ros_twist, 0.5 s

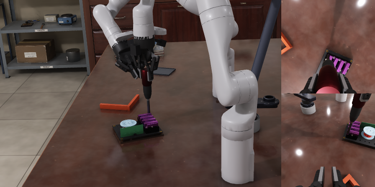R 421 -249 900, -49 54 -69, 74 67 0, 13. L 356 -44 967, 0 0 -100, -71 71 0, 37. Camera 175 1571 1524, 12 -92 -36, -99 -10 -7

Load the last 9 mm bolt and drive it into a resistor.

right_twist: {linear: {x: 0.000, y: 0.000, z: 0.000}, angular: {x: 0.00, y: 0.00, z: 0.00}}
right_gripper: {position: 0.013}
left_twist: {linear: {x: 0.000, y: 0.000, z: -0.005}, angular: {x: 0.00, y: 0.00, z: 0.00}}
left_gripper: {position: 0.000}
